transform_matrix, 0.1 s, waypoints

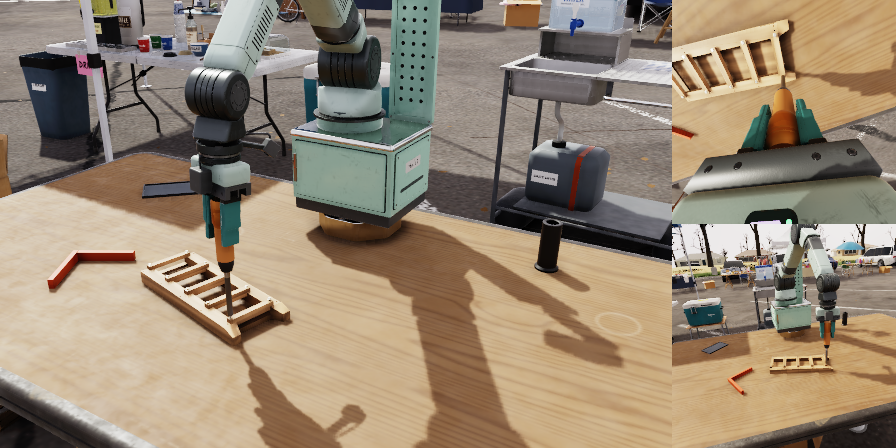R 529 39 192, 6 -1 -100, 27 96 0, 34. Camera 1232 675 616, -78 -47 -40, -52 86 0
matrix: -0.962 0.268 0.056 0.529 0.268 0.963 -0.011 0.039 -0.057 0.005 -0.998 0.192; gripper: 0.034

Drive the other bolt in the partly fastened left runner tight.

matrix: -0.962 0.269 0.047 0.529 0.269 0.963 -0.007 0.039 -0.047 0.006 -0.999 0.188; gripper: 0.000
